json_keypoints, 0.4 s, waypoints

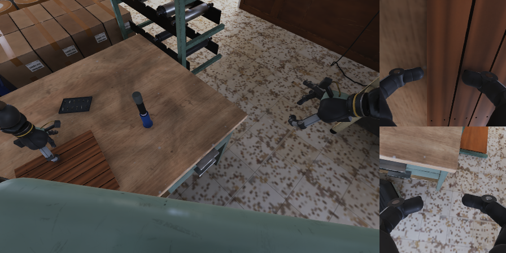R 503 -290 243, 41 51 -76, 88 -45 17, 47, tips 0 -34 129, 23 102 129, 0 32 131, -23 102 129. L 317 601 37, -8 -8 -99, -71 -70 11, 47, tips 0 33 129, 23 -101 131, 0 -31 131, -23 -100 131. Base. Camera 120 10 695, 51 7 -86, 14 -99 0
{"right": {"points": [453.7, -350.8, 333.6, 473.1, -274.5, 237.0, 532.2, -305.0, 248.3], "thumb": [0.0, -33.7, 129.4], "index": [23.0, 102.2, 129.1], "middle": [0.0, 31.5, 130.7], "ring": [-23.0, 102.2, 129.1]}, "left": {"points": [326.9, 610.4, 156.0, 293.4, 577.5, 40.6, 340.7, 624.2, 33.0], "thumb": [0.0, 33.2, 129.0], "index": [23.0, -101.1, 130.5], "middle": [0.0, -31.4, 131.1], "ring": [-23.0, -100.2, 131.4]}, "base": [0.0, 0.0, 0.000]}

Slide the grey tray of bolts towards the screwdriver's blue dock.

{"right": {"points": [453.6, -350.7, 333.6, 472.8, -274.2, 237.0, 532.3, -304.9, 248.4], "thumb": [0.0, -33.7, 129.3], "index": [23.0, 102.9, 128.5], "middle": [0.0, 30.8, 130.6]}, "left": {"points": [326.6, 611.0, 164.9, 293.2, 578.1, 49.6, 340.4, 624.7, 41.9], "thumb": [0.0, 33.0, 129.0], "index": [23.0, -103.4, 129.1], "middle": [0.0, -31.5, 131.0], "ring": [-23.0, -103.9, 127.9]}, "base": [0.1, -0.1, 0.000]}
